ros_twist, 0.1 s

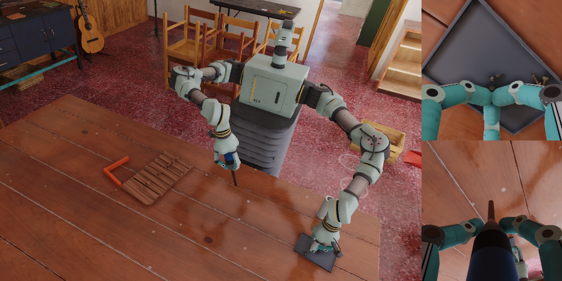R 524 13 223, -8 30 -95, -57 77 29, 21, tips 0 -19 146, 17 8 146, -17 8 146. L 553 424 9, 0 0 -100, 90 -43 0, 0, tips 0 8 131, 7 -4 131, -7 -4 131. Base. Camera 1289 244 997, -71 -30 -64, -45 89 8

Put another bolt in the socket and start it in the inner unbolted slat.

right_twist: {linear: {x: 0.000, y: 0.000, z: 0.000}, angular: {x: 0.00, y: 0.00, z: 0.00}}
right_gripper: {position: 0.006}
right_thumb: {thumb_x: 0.000, thumb_y: 0.000, thumb_z: 0.000}
right_index: {index_x: 0.000, index_y: 0.000, index_z: 0.000}
right_middle: {middle_x: 0.000, middle_y: 0.000, middle_z: 0.000}
left_twist: {linear: {x: 0.000, y: 0.000, z: 0.035}, angular: {x: 0.00, y: 0.00, z: 0.00}}
left_gripper: {position: 0.000}
left_thumb: {thumb_x: 0.000, thumb_y: 0.000, thumb_z: 0.000}
left_index: {index_x: 0.000, index_y: 0.000, index_z: 0.000}
left_middle: {middle_x: 0.000, middle_y: 0.000, middle_z: 0.000}
cmd_vel: {linear: {x: 0.000, y: 0.000}, angular: {z: 0.00}}
